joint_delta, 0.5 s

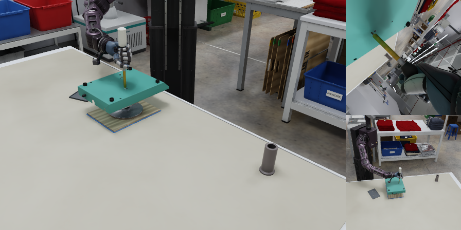R joints 50 36 -55 56 -29 35 -12, 686 -164 255, 98 20 -7, -21 97 -14, 0, tips 29 53 86, 17 30 58, 5 29 58, -7 26 55, -18 25 53. Torso joints 769. Base. Camera 1779 8 705, -86 0 -51, -1 100 1

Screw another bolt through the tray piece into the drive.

R497487506473503514486500t499503499i500507489m500510490r498511489l499510485 B500500500
